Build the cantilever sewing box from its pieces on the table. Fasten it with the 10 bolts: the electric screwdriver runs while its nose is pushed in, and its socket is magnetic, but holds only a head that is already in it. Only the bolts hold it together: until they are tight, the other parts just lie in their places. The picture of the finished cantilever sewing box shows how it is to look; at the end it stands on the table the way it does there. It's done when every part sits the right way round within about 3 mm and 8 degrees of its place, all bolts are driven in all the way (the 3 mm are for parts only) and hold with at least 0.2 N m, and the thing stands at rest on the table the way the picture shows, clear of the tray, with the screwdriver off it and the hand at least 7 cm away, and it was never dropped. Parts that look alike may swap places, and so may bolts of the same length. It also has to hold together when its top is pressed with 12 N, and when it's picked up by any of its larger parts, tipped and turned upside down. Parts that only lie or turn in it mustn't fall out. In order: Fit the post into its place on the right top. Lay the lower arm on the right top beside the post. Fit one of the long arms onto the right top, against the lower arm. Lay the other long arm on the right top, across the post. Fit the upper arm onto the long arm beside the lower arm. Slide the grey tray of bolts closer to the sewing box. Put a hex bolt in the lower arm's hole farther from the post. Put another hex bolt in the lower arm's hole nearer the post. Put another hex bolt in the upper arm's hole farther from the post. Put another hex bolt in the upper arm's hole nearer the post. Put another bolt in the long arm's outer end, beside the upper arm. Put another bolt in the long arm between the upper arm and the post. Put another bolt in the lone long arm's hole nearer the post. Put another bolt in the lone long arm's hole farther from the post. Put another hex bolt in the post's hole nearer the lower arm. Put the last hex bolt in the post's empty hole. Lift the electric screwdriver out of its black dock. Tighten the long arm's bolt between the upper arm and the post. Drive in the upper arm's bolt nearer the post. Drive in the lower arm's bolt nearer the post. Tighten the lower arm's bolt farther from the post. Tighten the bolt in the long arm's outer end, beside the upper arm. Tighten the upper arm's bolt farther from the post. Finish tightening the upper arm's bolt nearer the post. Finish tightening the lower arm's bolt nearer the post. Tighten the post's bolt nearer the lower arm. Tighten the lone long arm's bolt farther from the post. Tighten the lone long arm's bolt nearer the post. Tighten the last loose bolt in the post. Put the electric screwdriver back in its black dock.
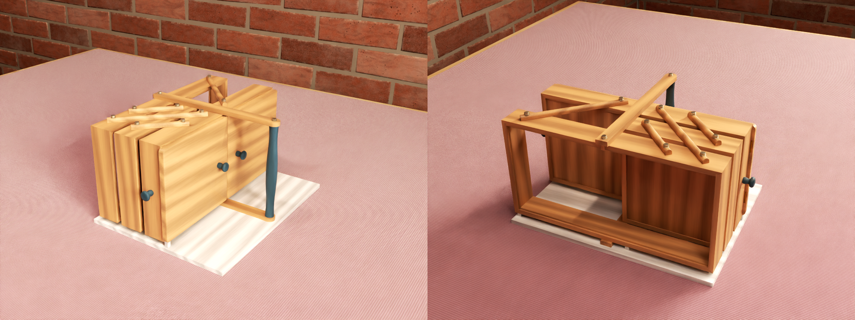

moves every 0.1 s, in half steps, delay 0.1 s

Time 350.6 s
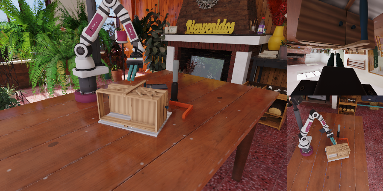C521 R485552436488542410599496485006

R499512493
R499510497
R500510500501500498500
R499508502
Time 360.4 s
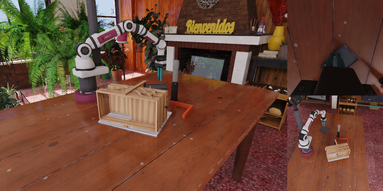C521 R530589562500600500563500422011

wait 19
R492508493
R479520484
R476528482500502500500
R483528486
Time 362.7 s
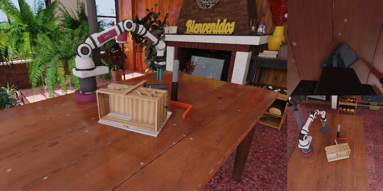C521 R527592560500600500563500422011

R492524493
R497518498
R500510500
R500504500
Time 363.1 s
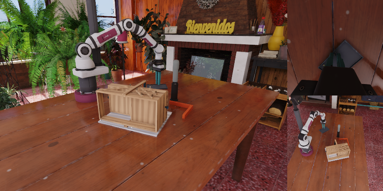C521 R526596559500600500562500422011

R500504500500500500497
hold
hold
R500504500500500500497
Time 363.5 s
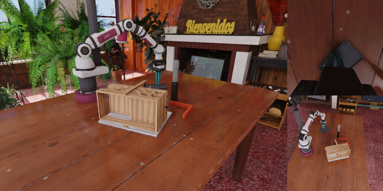C521 R526596559500600500562500422007

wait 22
R500502500
hold
R501500498500496500500
R501500494500484500500
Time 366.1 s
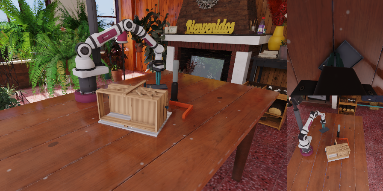C521 R526596559500600500562500422006

R500500491500474500500
R500500488500466500500
R500500488500464500500
R500500488500468500500
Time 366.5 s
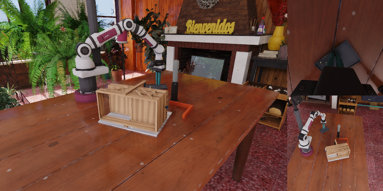C521 R526596557500600500576501435006

R501498489500474500500
hold
R501500498500496500505
hold
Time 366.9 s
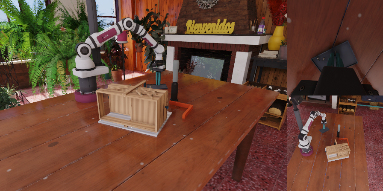C521 R526596555499600500585501447006

hold
hold
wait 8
R500496500
R501486503
